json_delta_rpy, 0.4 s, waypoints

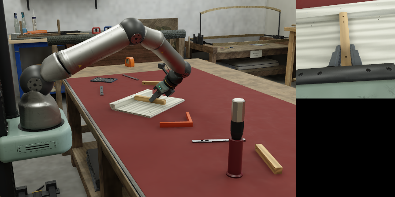R 571 221 36, -40 58 -71, 82 57 0, 20. Base. Camera -9 -1265 496, 34 90 -28, 94 -35 -2

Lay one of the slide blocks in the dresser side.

{"arm": {"position": {"x": -0.7, "y": 1.0, "z": -2.6}, "rotation": {"roll": -0.1, "pitch": 0.0, "yaw": 0.2}, "grip": 0.00}, "base": {"forward": 0.0, "left": -0.2, "turn_left": 0.0}}
